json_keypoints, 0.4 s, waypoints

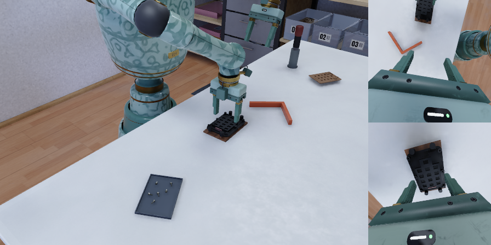R 468 -80 819, 1 -1 -100, 100 5 1, 72. L 409 174 993, 0 -42 -91, -100 0 0, 77. Base. Camera 1021 -915 1446, -55 62 -55, 75 67 0
{"right": {"points": [466.1, -79.3, 938.5, 422.0, -82.2, 817.9, 513.6, -77.6, 819.2]}, "left": {"points": [408.7, 224.1, 1102.4, 360.7, 173.6, 993.3, 457.5, 173.8, 993.6]}, "base": [0.0, 0.0, 0.000]}

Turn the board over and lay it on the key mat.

{"right": {"points": [466.8, -77.2, 938.7, 421.8, -80.5, 818.4, 513.5, -76.0, 819.1]}, "left": {"points": [408.7, 226.3, 1101.7, 360.8, 175.4, 992.8, 457.6, 175.7, 993.1]}, "base": [0.0, 65.9, 0.000]}
